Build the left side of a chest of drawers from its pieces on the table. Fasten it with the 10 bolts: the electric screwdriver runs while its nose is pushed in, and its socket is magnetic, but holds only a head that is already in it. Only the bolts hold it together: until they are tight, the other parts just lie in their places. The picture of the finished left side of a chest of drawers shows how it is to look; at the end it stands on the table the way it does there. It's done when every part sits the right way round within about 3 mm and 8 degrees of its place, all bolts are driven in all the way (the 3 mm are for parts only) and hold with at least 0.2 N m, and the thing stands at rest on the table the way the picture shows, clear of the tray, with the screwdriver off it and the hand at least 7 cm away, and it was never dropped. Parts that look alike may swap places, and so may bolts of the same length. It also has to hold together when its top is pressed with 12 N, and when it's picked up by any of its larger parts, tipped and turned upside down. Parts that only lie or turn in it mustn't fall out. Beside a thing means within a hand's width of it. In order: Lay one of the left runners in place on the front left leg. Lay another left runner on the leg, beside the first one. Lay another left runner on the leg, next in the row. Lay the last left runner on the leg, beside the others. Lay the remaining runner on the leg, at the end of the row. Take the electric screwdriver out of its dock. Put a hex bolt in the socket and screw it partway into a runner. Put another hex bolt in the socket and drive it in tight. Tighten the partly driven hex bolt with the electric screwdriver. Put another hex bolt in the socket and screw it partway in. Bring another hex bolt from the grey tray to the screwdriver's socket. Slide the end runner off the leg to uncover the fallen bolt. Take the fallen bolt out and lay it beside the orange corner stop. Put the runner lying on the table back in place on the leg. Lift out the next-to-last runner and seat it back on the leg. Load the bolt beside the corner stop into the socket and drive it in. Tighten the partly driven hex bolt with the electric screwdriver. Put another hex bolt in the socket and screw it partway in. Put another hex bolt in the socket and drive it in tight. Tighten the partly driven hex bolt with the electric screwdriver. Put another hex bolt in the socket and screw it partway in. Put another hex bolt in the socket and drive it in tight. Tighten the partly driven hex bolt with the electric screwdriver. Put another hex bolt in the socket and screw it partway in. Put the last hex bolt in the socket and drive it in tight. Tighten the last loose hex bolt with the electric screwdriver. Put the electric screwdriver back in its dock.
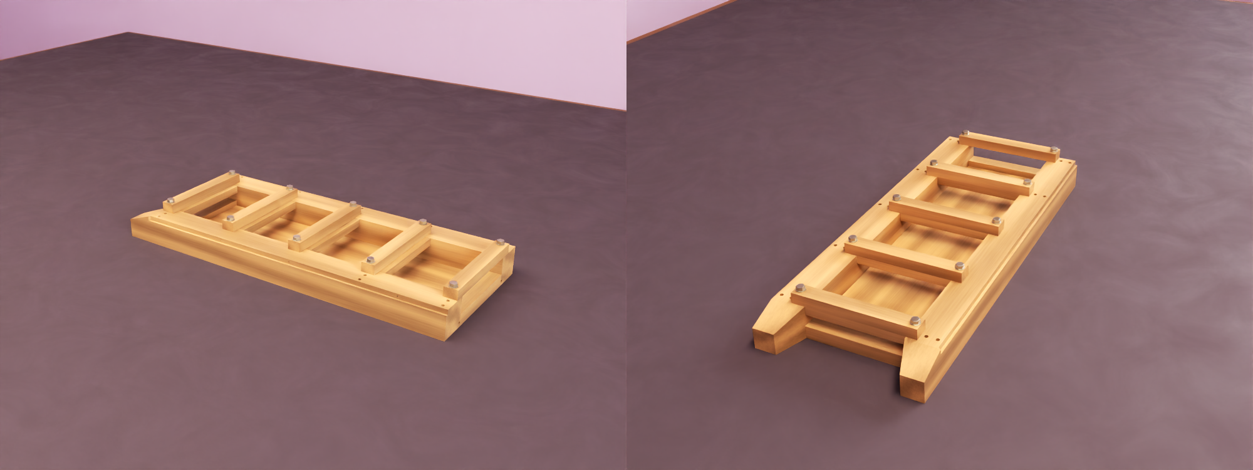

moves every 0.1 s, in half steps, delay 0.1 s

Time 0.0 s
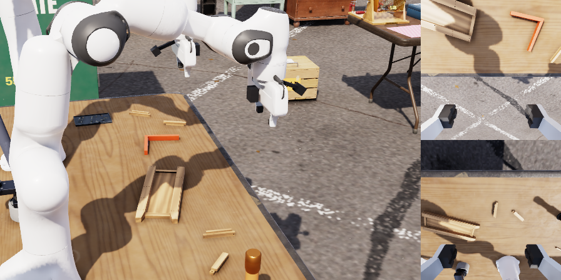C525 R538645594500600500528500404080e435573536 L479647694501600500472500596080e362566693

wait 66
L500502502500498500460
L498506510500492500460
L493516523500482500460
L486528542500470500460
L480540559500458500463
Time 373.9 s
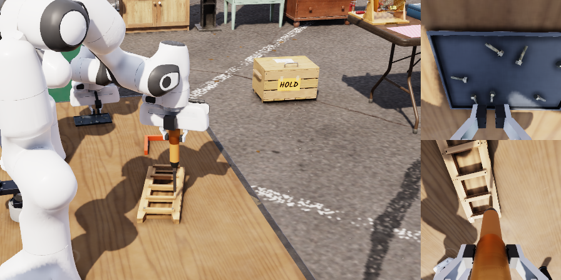C525 R475675618500600501597500477035e412567534 L383727789501600500406501467010e368580737

R500500500 L498500502500496500500
R500500502
R500504500 L498502500500498502500
R500504500 L498504500
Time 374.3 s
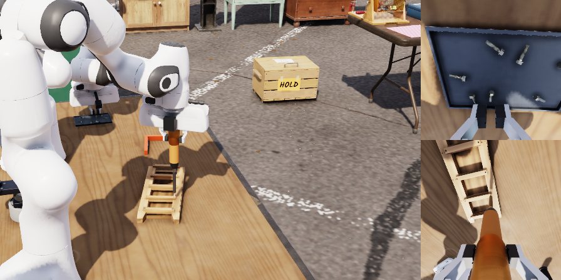C525 R475675618500600501597500477035e412567534 L382728789500600500406500465010e368580737

R500504500 L500508500
L500508500
L500508500
L500506500
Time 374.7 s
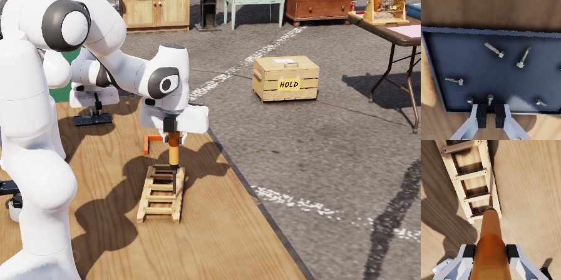C525 R475676618500600501597500477035e412568534 L382729789500600500407500464010e369581739

L500506500
L500504500
L500504500
hold
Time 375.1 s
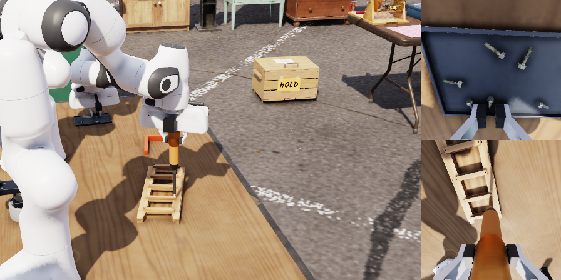C525 R475676618500600501597500477035e412568534 L382730789500600500407500465010e369582740

hold
L502502500
hold
hold
hold
hold
L500504500
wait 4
Le523502494
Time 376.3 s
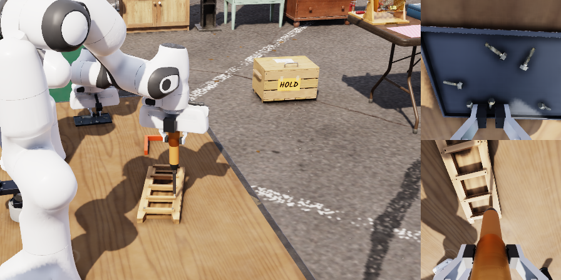C525 R475676618500600501597500477035e412568534 L382730790500600500407500465010e369582740

hold
hold
R500498500 L498504500
hold
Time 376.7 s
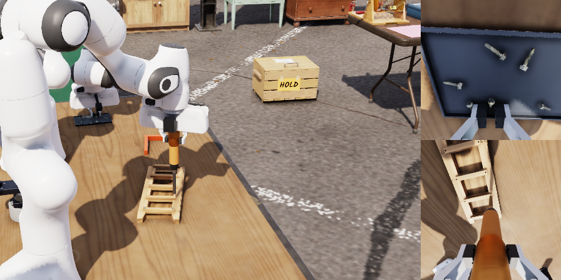C525 R475676618500600501597500477035e412568534 L383730789500600500407500465010e372582739

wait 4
L498502500
R500500500 L498500500
R500504500 L498498500
R500506500 L500498500
R500506500
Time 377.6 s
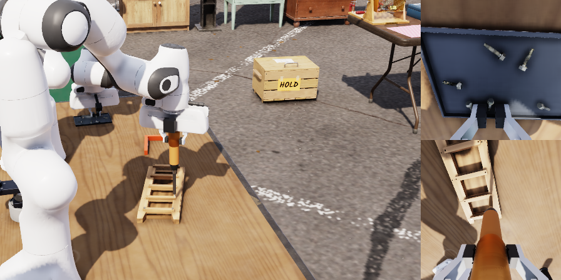C525 R475677618500600501597500477035e413568535 L382730789500600500407500464010e372582739

R500506500
R500508500
R500510500
R500510500
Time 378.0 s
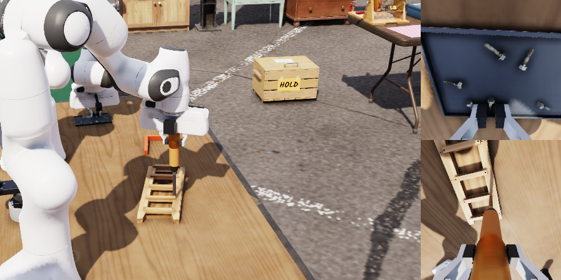C525 R475678618500600501597500477035e413568535 L382730789500600500407500464010e372582739

R498508500
hold
R498508498
hold
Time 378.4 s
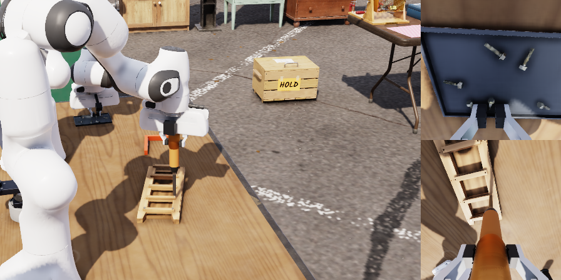C525 R475678618500600501597500477035e413568535 L382730789500600500407500465010e372582739

hold
R500508500
hold
L500502500
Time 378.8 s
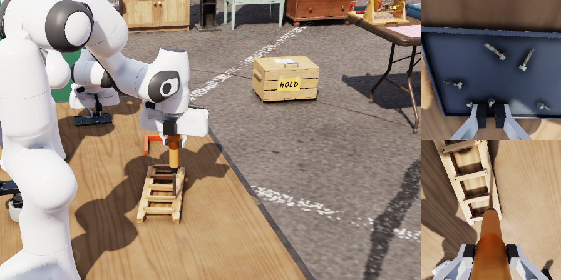C525 R475678618500600501597500477035e414568535 L382730789500600500407500464010e372582739

hold
hold
R498508498
hold
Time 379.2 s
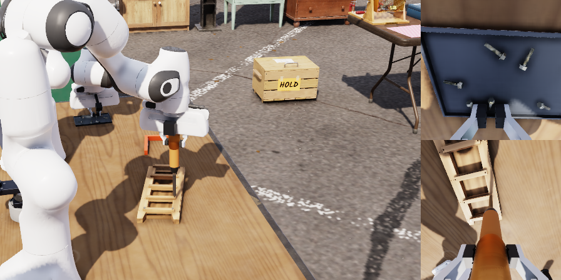C525 R475678618500600501597500477035e414568535 L382730789500600500407500465010e372582739

hold
R500508500
hold
hold
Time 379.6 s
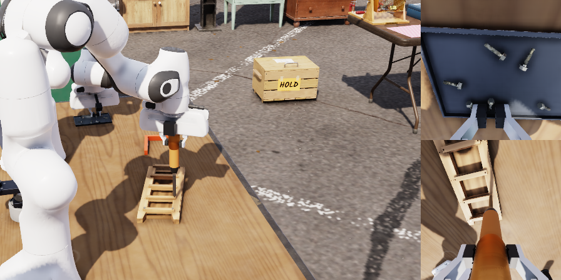C525 R475679618500600501597500477035e414568535 L382730789500600500407500464010e372582739

hold
R498506498
R498500498
R500496500
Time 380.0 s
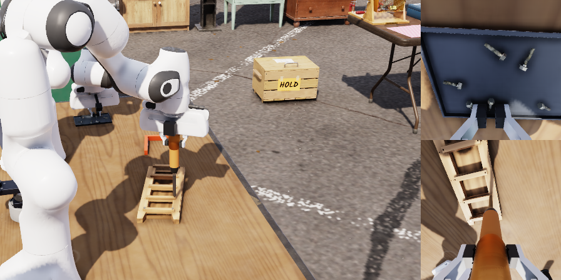C525 R475679618500600501597500477035e413568535 L382730789500600500407500465010e372582739

hold
hold
hold
hold
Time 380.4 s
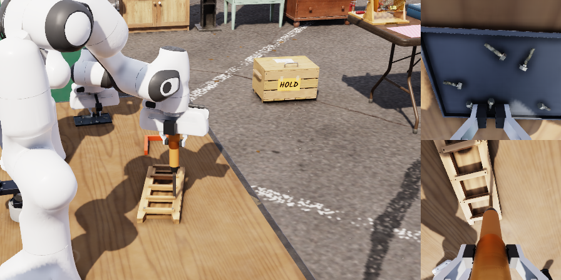C525 R475678618500600501597500477035e413568535 L382730789500600500407500464010e372582739

Le522502492
hold
hold
hold
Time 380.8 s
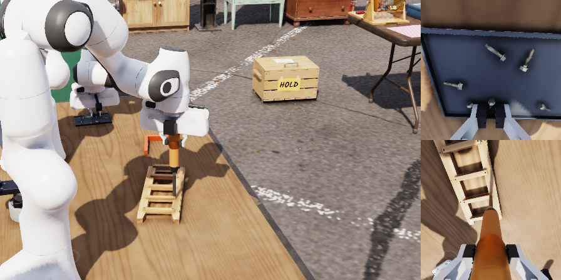C525 R475678618500600501597500477035e413568535 L382730789500600500407500464010e375582738

hold
hold
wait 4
L500498500
hold
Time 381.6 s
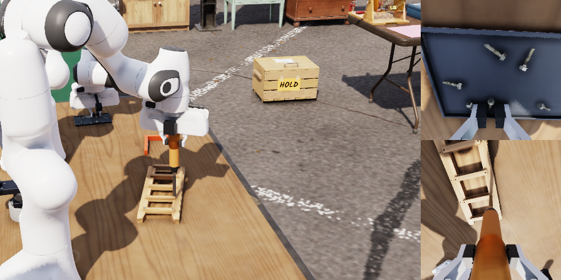C525 R475678618500600501597500477035e413568535 L382730789500600500407500464010e375582738

L500498500
hold
hold
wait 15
L500502500
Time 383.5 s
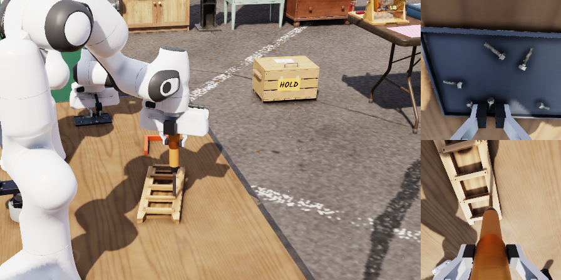C525 R475678618500600501597500477035e413568535 L382730789500600500407500464010e375582738

hold
hold
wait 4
Le507500497
hold
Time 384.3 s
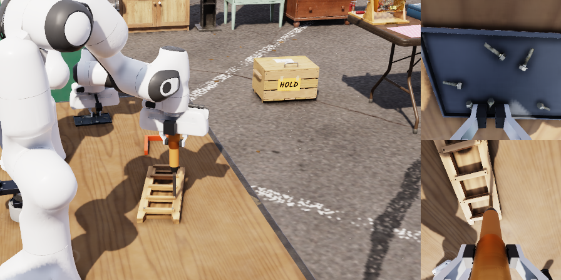C525 R475678618500600501597500477035e413568535 L382730789500600500407500464010e375582738

hold
L500500500502500500500
hold
hold
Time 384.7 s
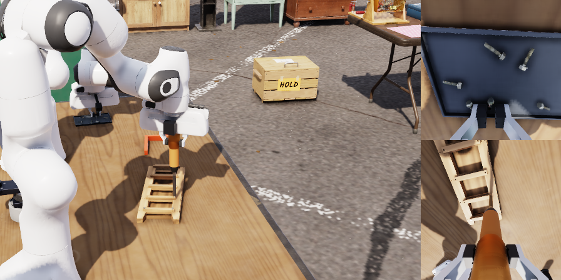C525 R475678618500600501597500477035e413568535 L382730789500600501407500464010e376582738

hold
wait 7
L500500500500500500490
hold
hold
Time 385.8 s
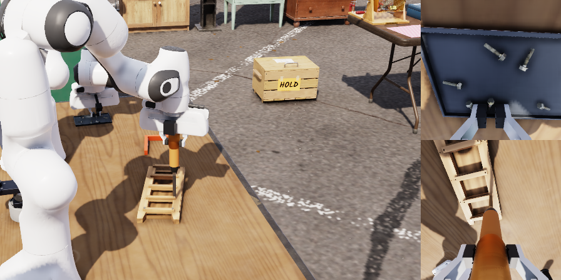C525 R475678618500600501597500477035e413568535 L382730789500600501407500464003e376582738

L500496500
L500490500
L500480500502500500500
L500472500
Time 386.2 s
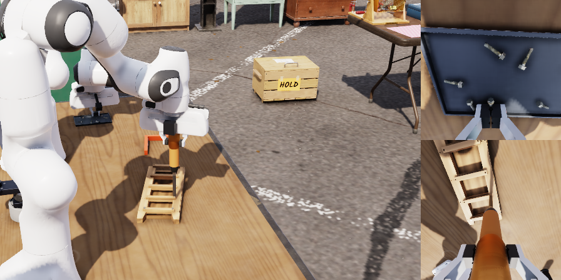C525 R475678618500600501597500477035e413568535 L382729789500600501406500465002e375581736

L500478500
hold
hold
hold
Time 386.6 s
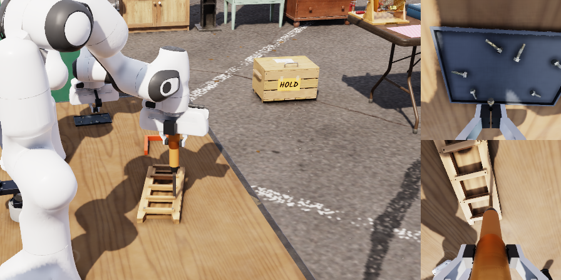C525 R475678618500600501597500477035e413568535 L382725789500600502407500464002e375579733

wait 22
R500500502 L500498500
R496500511494500497500 L504494499
R493498525487500493500 L511490496498500500500
R486500542478498490500 L527484487492500498500
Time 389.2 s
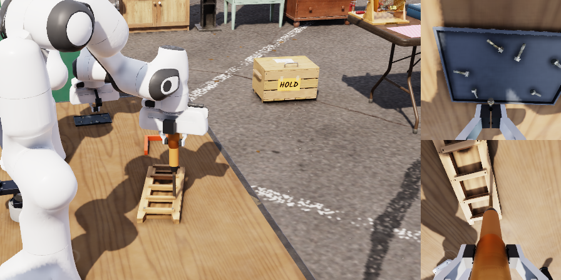C525 R474678620502600496597497477035e415568537 L383724789500600501407500464002e375578732

R482502553472500488500 L545480476487500495500
R478506559468500486500 L569480469481502494500
R477510557468498486500 L585484459475502493500
R478514553468498488500 L593484451471502492500
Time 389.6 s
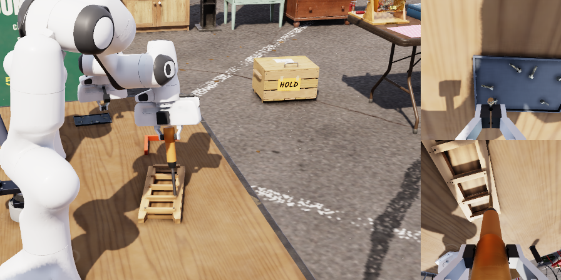C525 R470680631513595471596481480035e424573549 L397720782503599489406499465002e375576726

R481514545471500490500 L594484447469502490500
R489506526483500495500 L591484442469502490500
R496496509 L587484437469502490500
R499488506 L582484432469500490500
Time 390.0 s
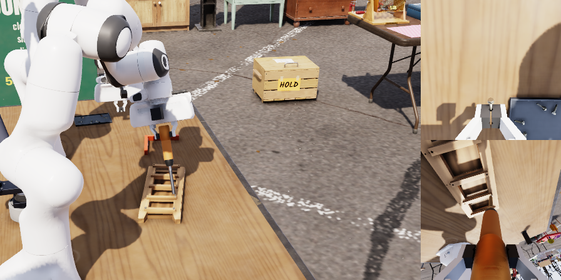C525 R467681638518589458595473483035e428579558 L416717770509594468406498466002e378576724

R496482509502500500500 L577484427468500488500
R492470519504500501500 L572484420468502488500
R488456530509500504500 L569484416469502490500
R482446541513500507500 L566484411469502490500
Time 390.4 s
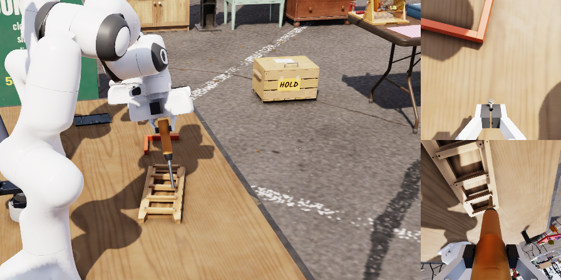C525 R466675642516591462595476482035e427578557 L432714754515584448405497468002e381576723

R479440547517500507500 L562482410469500490500
R478436549521500508500 L556482409469500490500
R482434552523500508500 L549482406470502488500
R481438555523502508500 L543484402470502488500
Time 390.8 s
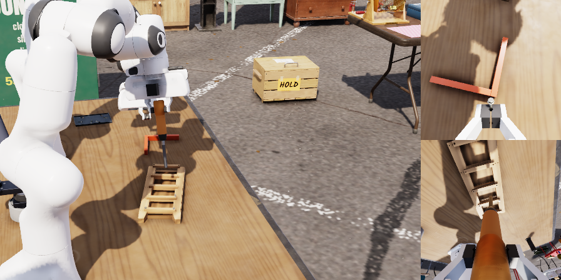C525 R461662652510596476597484479035e425576555 L444710734520570431405497469002e384577722

R479442555523502508500 L540484400469500490500
R480444553523500508500 L534486397469500490500
R482446550523500508500 L530488398469500490500
R486458542519500508500 L522488396469500490500
